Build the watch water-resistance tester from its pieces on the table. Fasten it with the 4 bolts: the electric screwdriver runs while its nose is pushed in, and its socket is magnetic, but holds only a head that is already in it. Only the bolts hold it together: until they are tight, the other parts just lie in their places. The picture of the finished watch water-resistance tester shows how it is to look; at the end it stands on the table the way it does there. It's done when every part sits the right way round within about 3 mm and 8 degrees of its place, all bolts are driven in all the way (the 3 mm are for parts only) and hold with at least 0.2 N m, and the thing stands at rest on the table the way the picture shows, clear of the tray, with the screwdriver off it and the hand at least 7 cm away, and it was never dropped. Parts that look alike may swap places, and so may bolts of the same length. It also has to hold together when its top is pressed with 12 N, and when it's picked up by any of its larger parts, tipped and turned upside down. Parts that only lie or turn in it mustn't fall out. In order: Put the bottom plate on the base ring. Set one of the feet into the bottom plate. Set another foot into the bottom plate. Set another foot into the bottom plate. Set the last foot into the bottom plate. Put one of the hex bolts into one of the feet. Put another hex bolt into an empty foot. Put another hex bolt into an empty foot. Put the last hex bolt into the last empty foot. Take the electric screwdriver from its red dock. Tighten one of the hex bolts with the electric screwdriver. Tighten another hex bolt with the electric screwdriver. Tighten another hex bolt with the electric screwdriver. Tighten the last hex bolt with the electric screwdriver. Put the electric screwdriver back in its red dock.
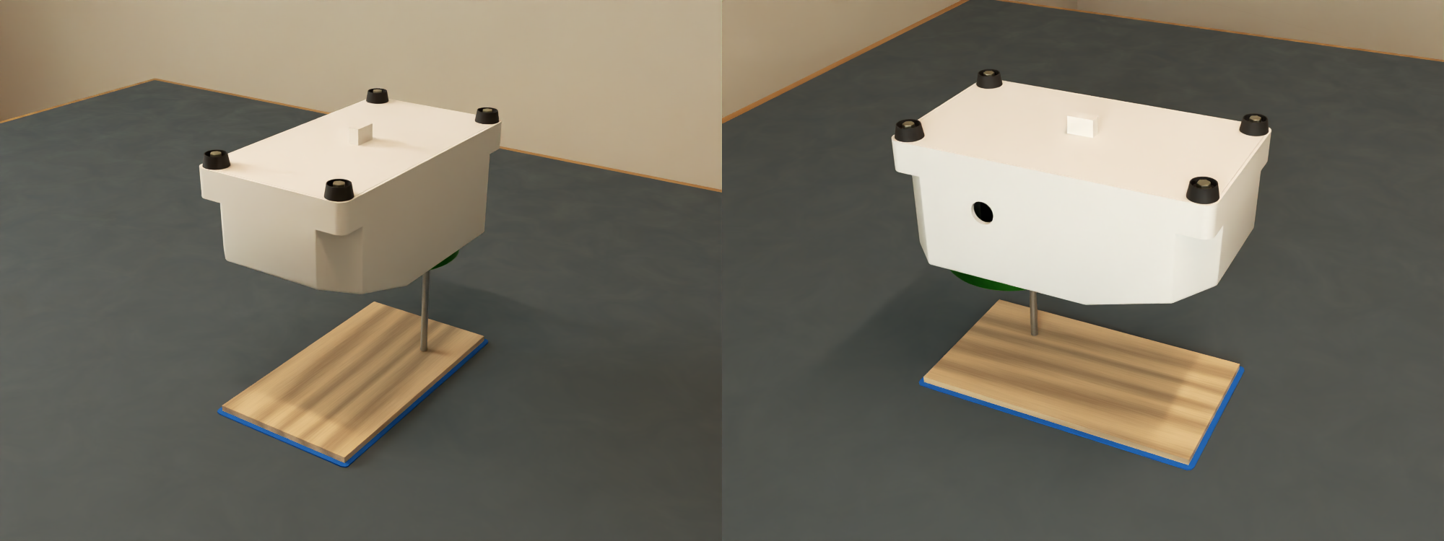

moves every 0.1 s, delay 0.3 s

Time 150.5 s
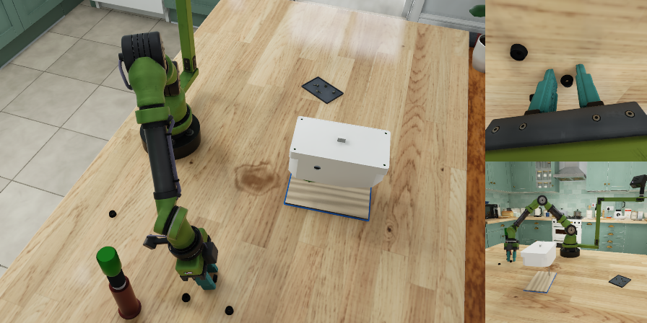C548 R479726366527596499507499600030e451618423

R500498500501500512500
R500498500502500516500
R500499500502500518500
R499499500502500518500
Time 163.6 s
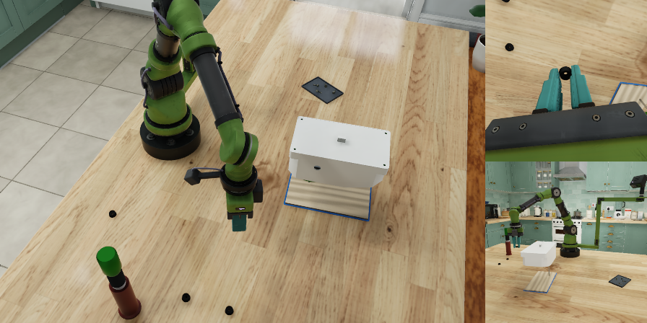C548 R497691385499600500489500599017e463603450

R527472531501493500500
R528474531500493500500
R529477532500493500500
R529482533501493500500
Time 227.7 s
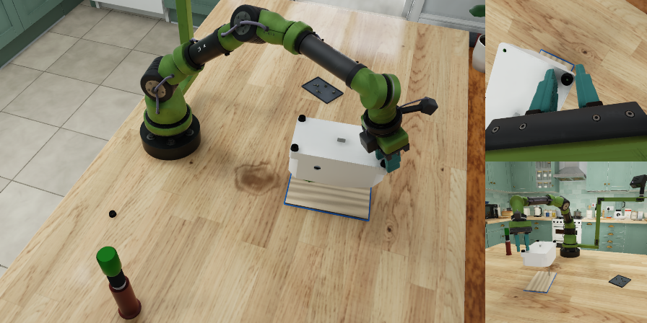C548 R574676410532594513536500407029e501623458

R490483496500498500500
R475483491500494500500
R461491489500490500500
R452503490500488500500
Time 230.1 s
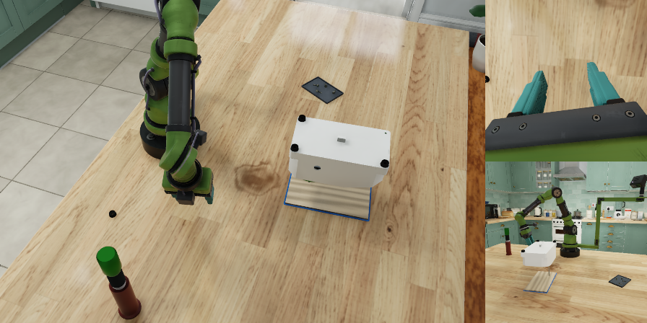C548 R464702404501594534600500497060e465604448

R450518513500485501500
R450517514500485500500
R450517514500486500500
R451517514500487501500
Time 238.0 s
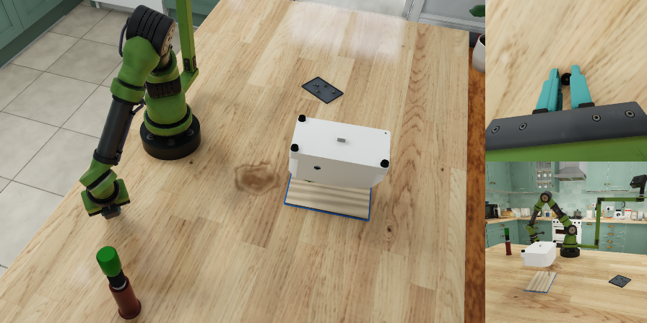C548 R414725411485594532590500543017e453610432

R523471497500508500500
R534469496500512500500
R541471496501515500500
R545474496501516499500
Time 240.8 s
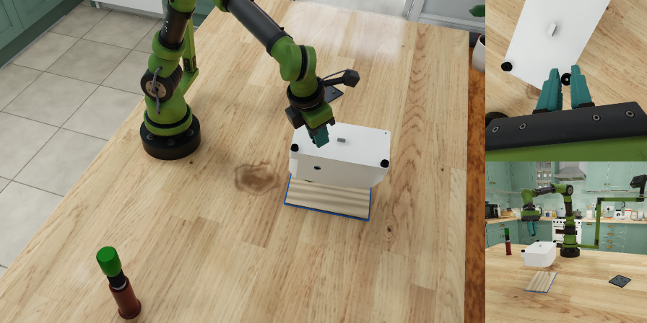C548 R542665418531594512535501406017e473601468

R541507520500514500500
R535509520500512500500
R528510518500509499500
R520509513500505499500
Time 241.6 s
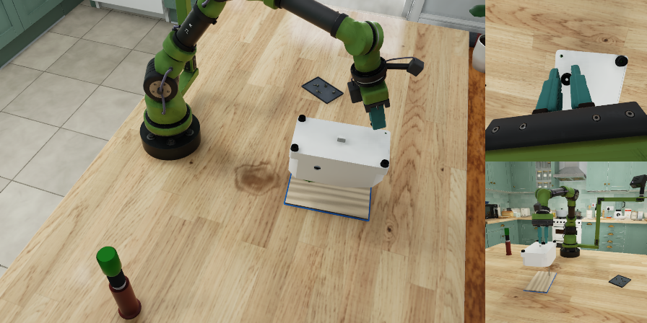C548 R573669433534594500501500400017e489609475

hold
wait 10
R506502500
R513505499
R515510499
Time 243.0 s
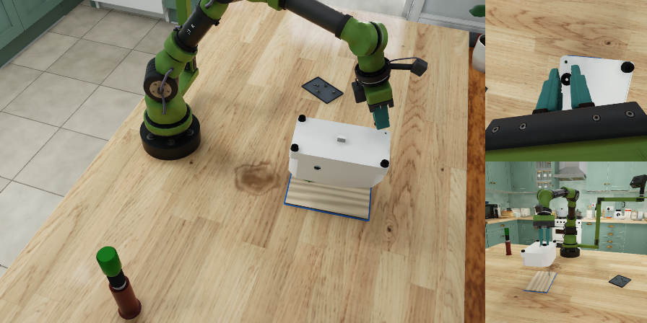C548 R574670434534594501502500400017e489610475

R512513500
R507513500
R502510500500501500514
R500506500500501500512
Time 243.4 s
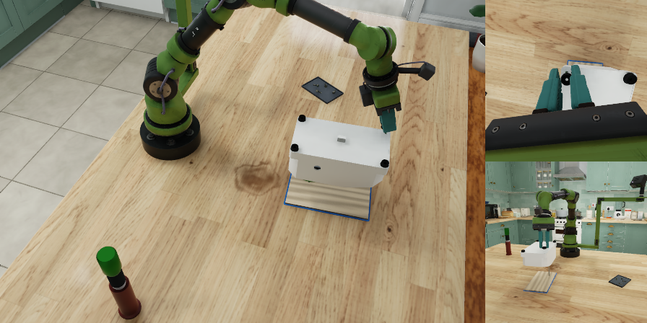C548 R580673433534594501502500400017e494613474

hold
hold
hold
hold
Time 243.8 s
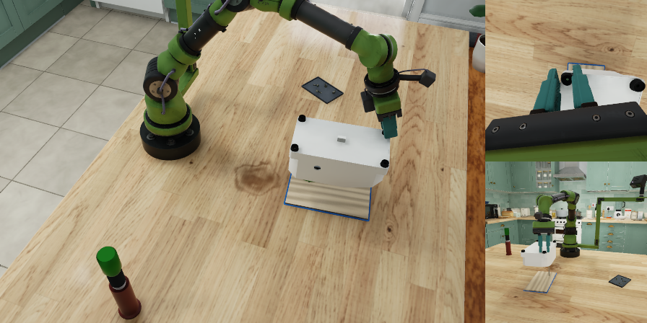C548 R580676434534594500501500400031e495614474

hold
hold
hold
hold
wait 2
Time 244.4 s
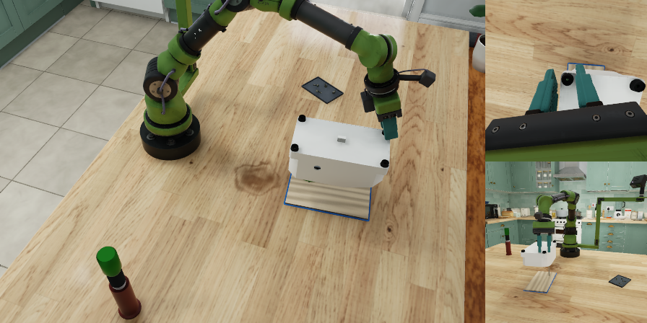C548 R580676433534594500501500400029e495614474

hold
hold
hold
hold
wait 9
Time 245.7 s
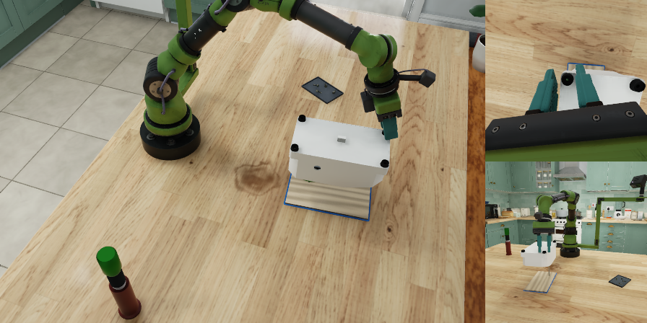C548 R580676433534594500501500400029e495614474

hold
hold
hold
hold
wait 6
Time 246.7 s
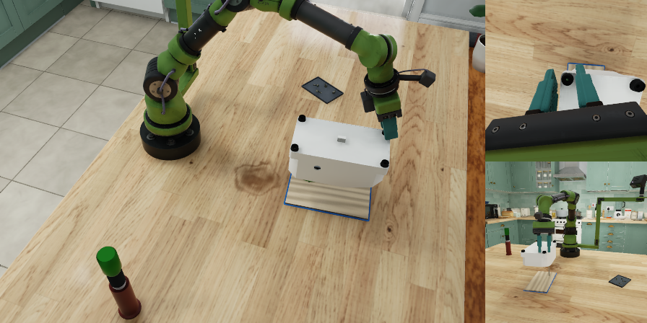C548 R580676433534594500501500400029e495614474

hold
hold
hold
hold
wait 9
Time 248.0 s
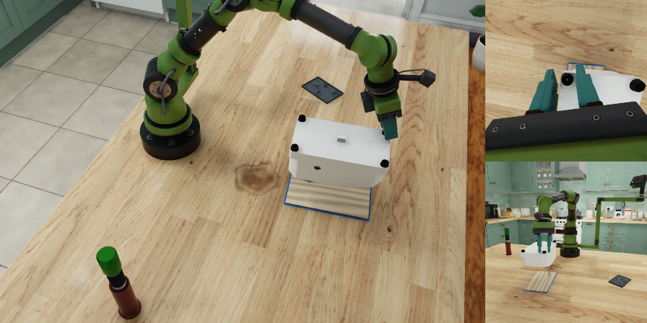C548 R580676433534594500501500400029e495614474

hold
hold
hold
hold
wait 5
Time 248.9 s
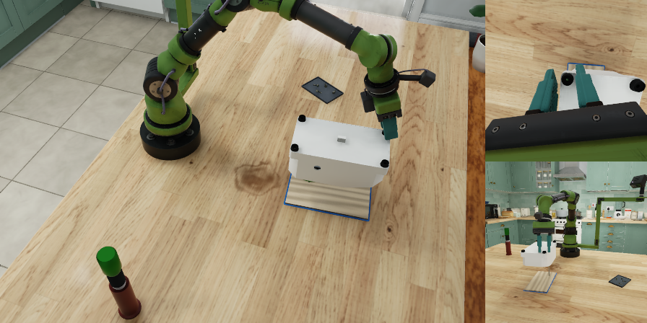C548 R580676433534594500501500400029e495614474

hold
hold
hold
hold
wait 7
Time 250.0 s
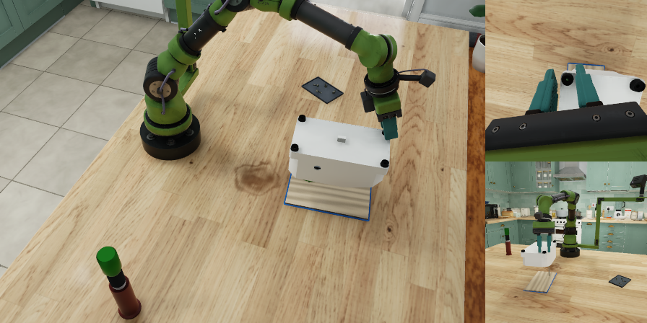C548 R580676433534594500501500400029e495614474

hold
hold
hold
hold
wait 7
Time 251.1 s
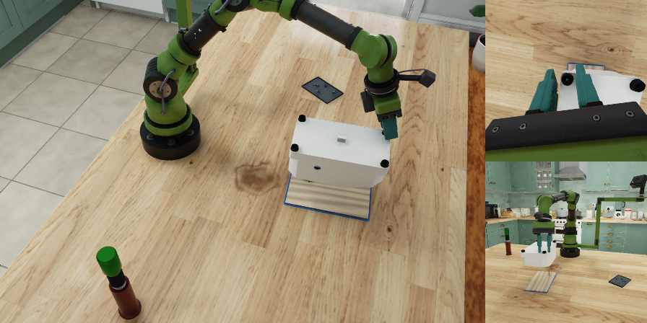C548 R580676433534594500501500400029e495614474

hold
hold
hold
hold
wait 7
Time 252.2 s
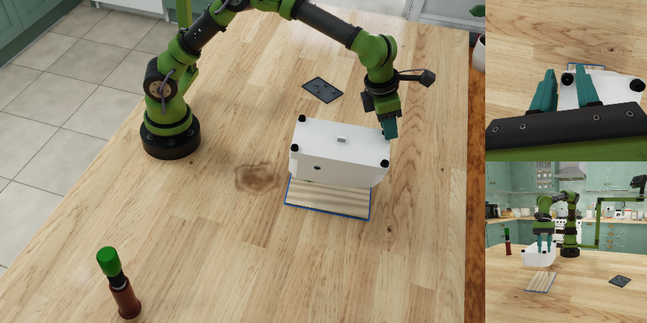C548 R580676433534594500501500400029e495614474

R500497500
R500492500
R501488499500500501500
R501486501500500502504
R499487512500499506500
R496490527500498510500
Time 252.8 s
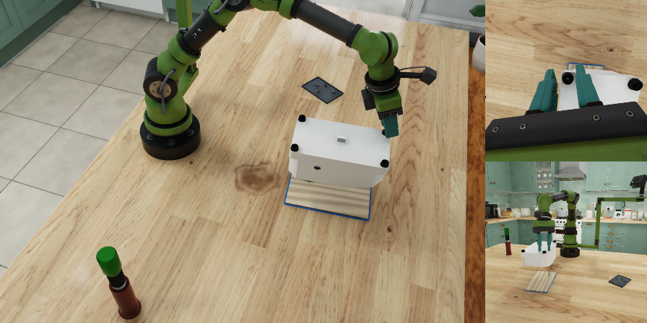C548 R580673433533594500501500400029e495614474

R495501539499492513500
R495513546499485513500
R493522547499481511500
R491525546498479510500
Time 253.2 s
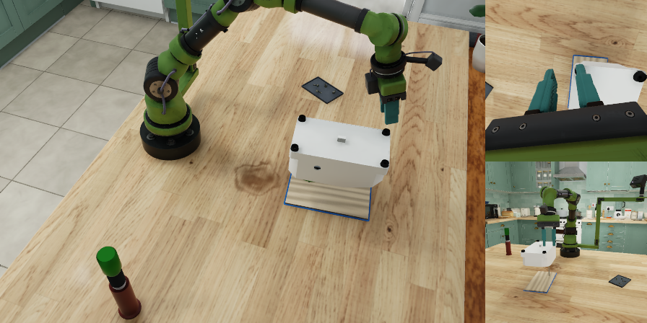C548 R579670443521598501506499400033e497616477

R492525546498478507500
R494525545499477504500
R495524545500476502500
R495524545501475499500
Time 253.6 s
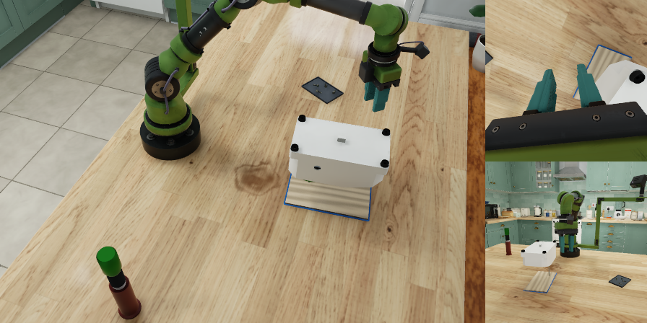C548 R575680463506600502536499407033e497617484

R494524546503474496500
R493524546505474494500
R493524548509475493500
R493524549512475492500
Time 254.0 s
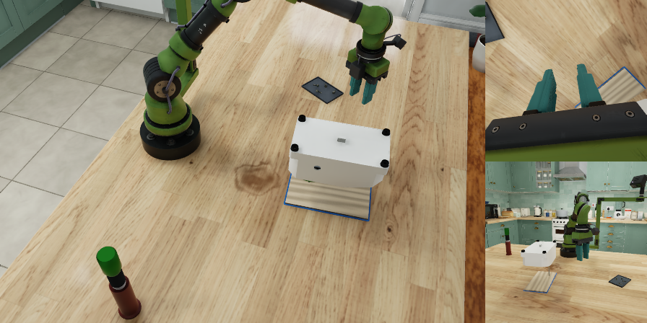C548 R573691483506600505568500427033e494615490

R494523548515476491500
R495522547517477492500
R495521545519478493500
R494521543522479494500
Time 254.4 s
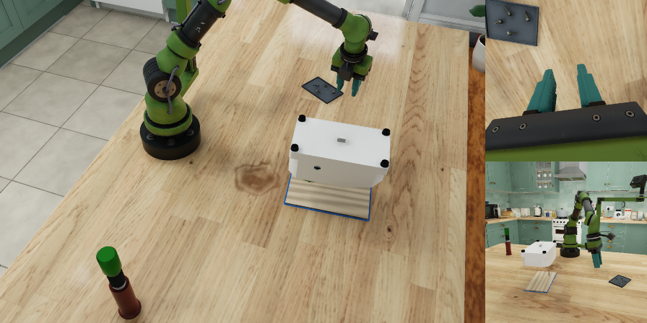C548 R569701504512596526590500457033e492613489

R494519542523482495500
R494518541523484497500
R494516537522489498500
R495514531520495498500
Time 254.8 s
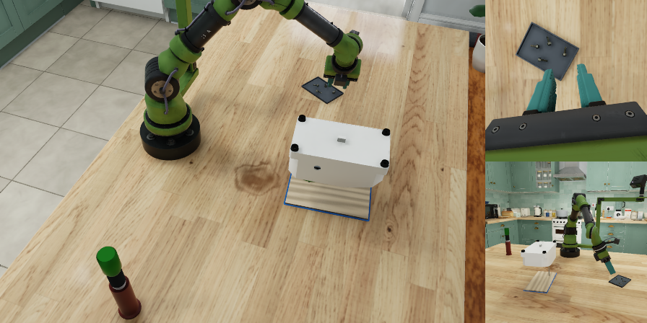C548 R566710523507582556599500487033e499618482

R496511523514499499500
R497507516509500500500
R499503509505500500500
hold
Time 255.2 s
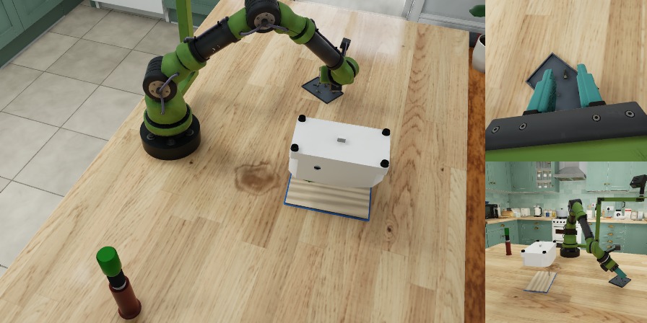C548 R564716537502564577600500497033e507628476

R500500500
hold
hold
hold
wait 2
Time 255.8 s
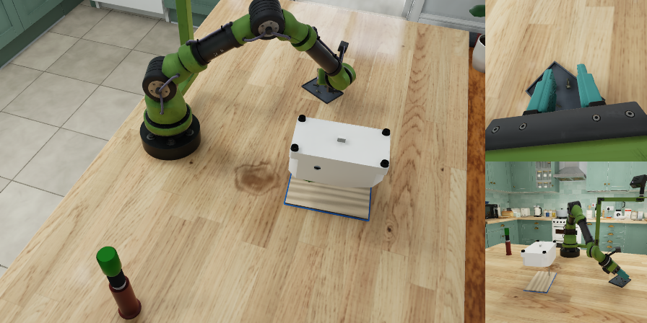C548 R563717539502560580600500497033e509629476

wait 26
R500500500500500500479
R500503500
R499505501
R499505501500499500500
R499505500
R500505500
R500505500
R500505500
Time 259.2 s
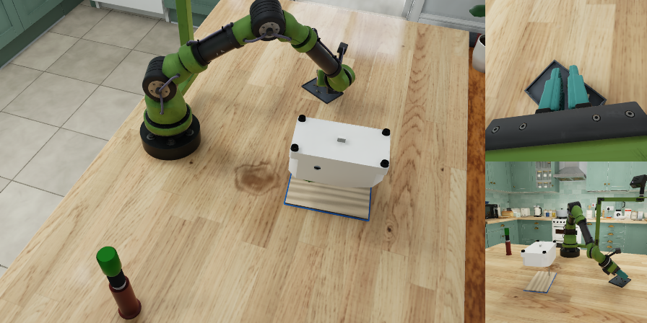C548 R563719539501560580600500498012e510631476

R500505500
R500505500
R500505500
R500504500
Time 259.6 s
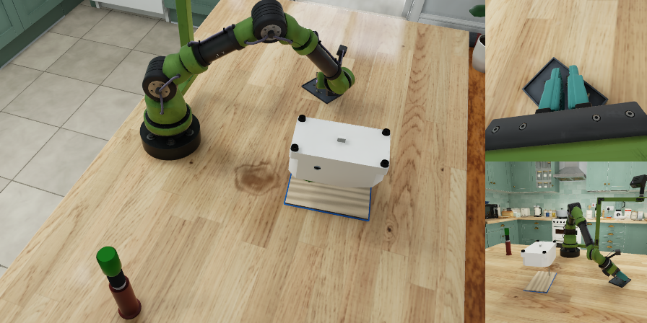C548 R563721539501560580600500498012e510632475

R500503500
hold
hold
R500500500500500500495
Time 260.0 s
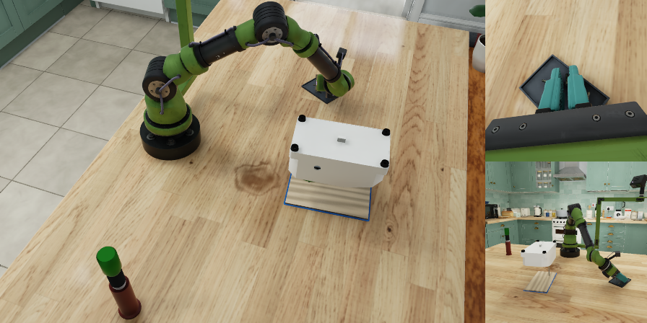C548 R563723539501560580600500498012e511633475

hold
hold
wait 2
R500500500500500500497
hold
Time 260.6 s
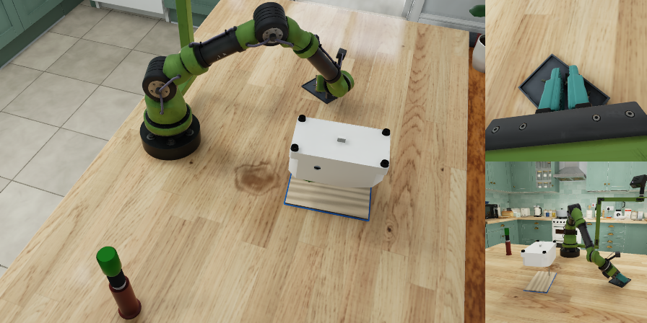C548 R563723539501560580600500498009e511633475

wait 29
R500497500
R500492500
R500487499
R498484498499499500500
R495476489495498500500
R492469479490496500500
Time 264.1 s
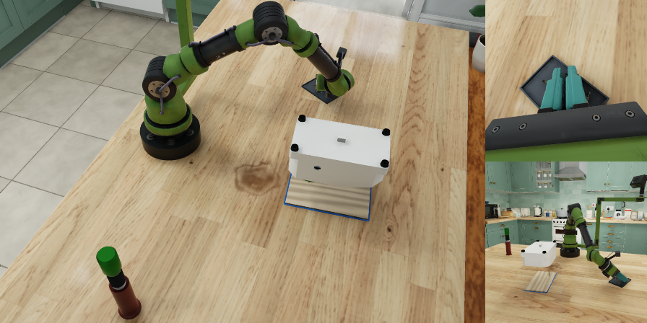C548 R563721539501560580600500498008e510631475

R489468468486495500500
R486471460483494500500
R484473456481494500500
R484474455480493499500
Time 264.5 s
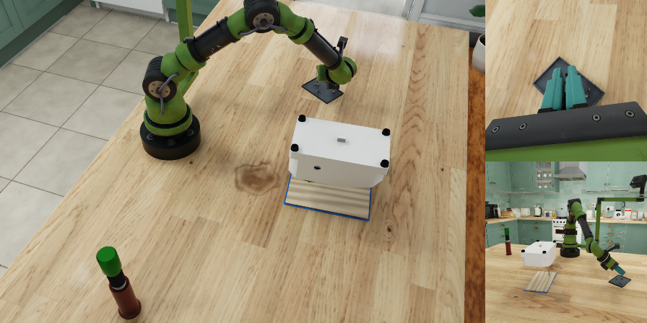C548 R561710533498568573600500502008e501620477

R483474453479493498500
R481475451478493498500
R480474450478492498500
R481473451478492497500
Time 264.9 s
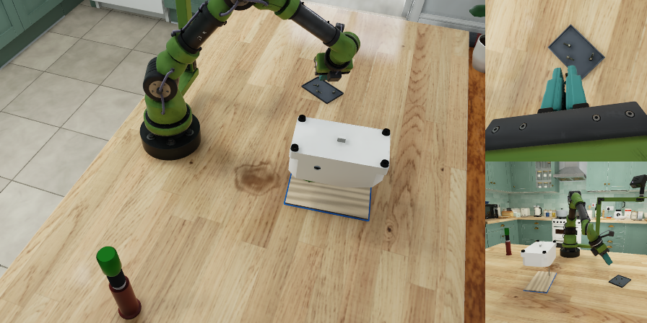C548 R554698514495586551599499511008e489609478

R482473453477492496500
R483473453477492496500
R483473453478492495500
R483472453479493495500
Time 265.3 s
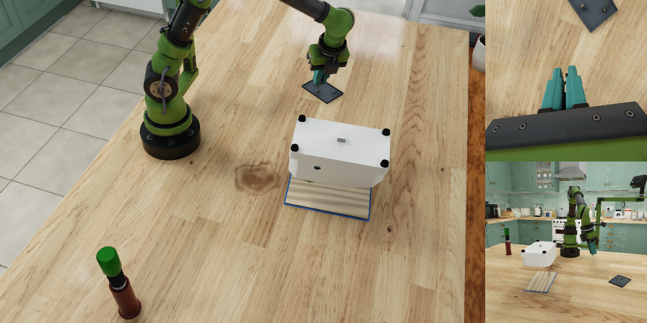C548 R547687493496598521598499522008e475602479

R482472454479493494500
R482472455480493494500
R482473455481494494500
R483476457483494494500
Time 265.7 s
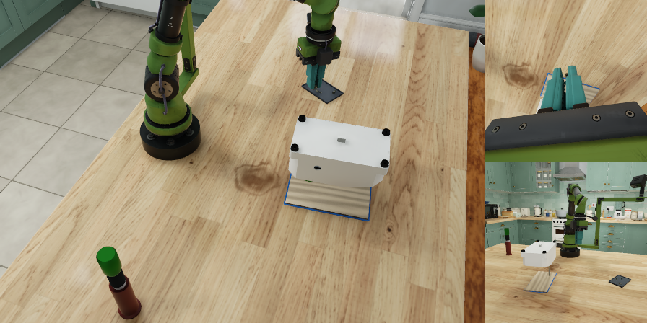C548 R540675473504599490595500532008e460597478

R485487462487495495500
R488499469490497496500
R493508481494498498500
R497512492
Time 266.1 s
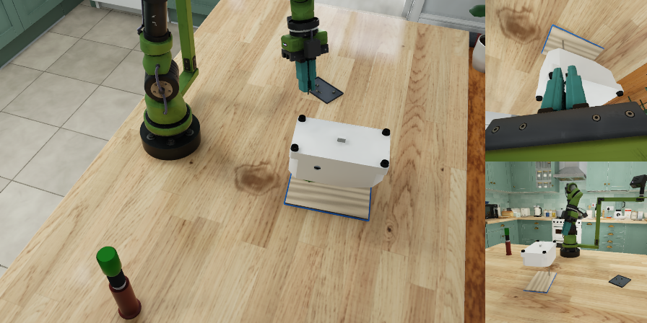C548 R532664454516593466591499541008e446595476

R499509498
hold
hold
hold
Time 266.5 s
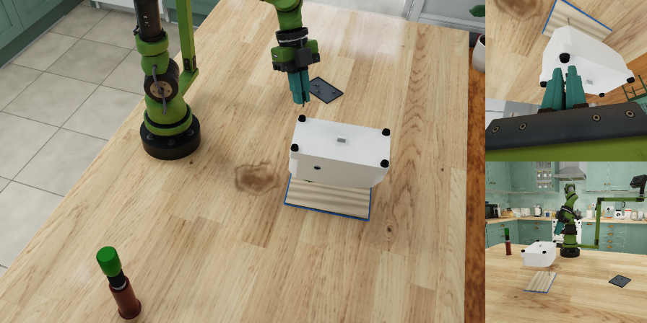C548 R530668447519590460590500544008e444595476

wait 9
R500502500
R501506500
R501510500
R500510500
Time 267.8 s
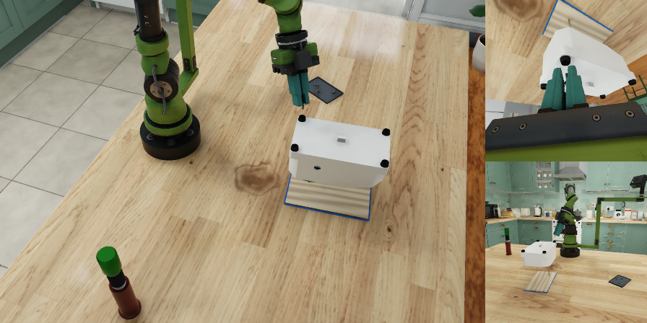C548 R530668447519590460590500543008e444595476

R500509500
R500507499
R500505499
R500504499
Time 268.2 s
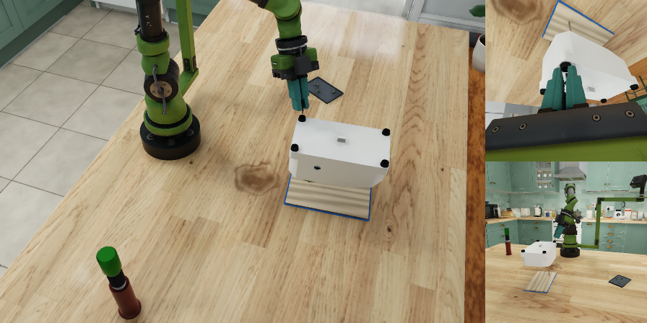C548 R530672447519590460590500543008e446595476

R500503500
R500503500
R500503500
R500502500
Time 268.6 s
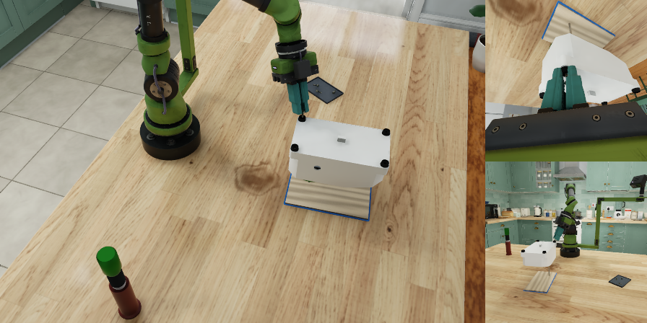C548 R530674447519590460590500543008e447595476

R500502500
hold
hold
hold
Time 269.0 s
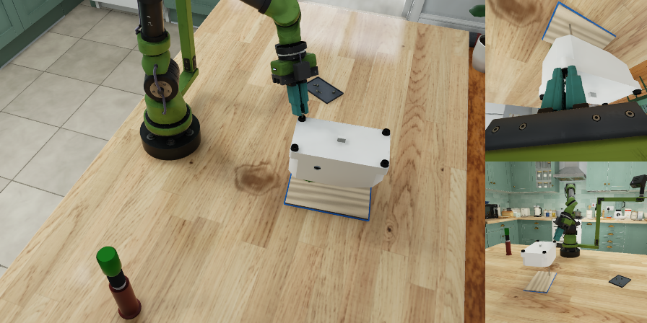C548 R530675447519590460590500543008e447595476

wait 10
R500500501
hold
hold
hold
hold
hold
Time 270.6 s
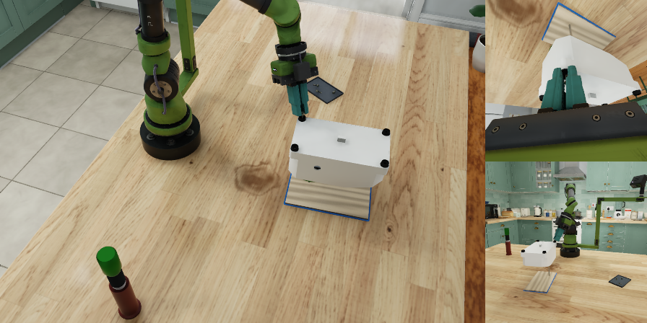C548 R530675447519590460590500543008e447595476

hold
hold
hold
R499500499
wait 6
